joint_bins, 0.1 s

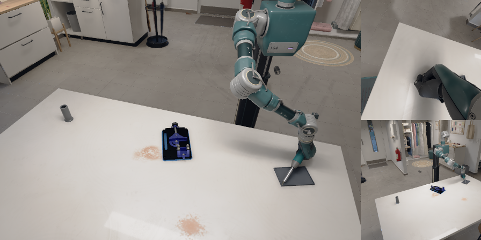R joints 70 9 -114 80 76 -48 28, 409 110 7, -39 -25 -89, 50 75 -43, 0, tips 34 66 101, 21 42 64, 5 37 68, -9 30 67, -20 28 67. Torso joints 765. Base. Camera 1165 -444 886, -75 -1 -66, -2 100 0

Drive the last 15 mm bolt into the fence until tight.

128 122 129 117 140 113 115 0 128 128 128 128 128 128 128 128 128 128 128 128 128 128 128 128 128 128 128
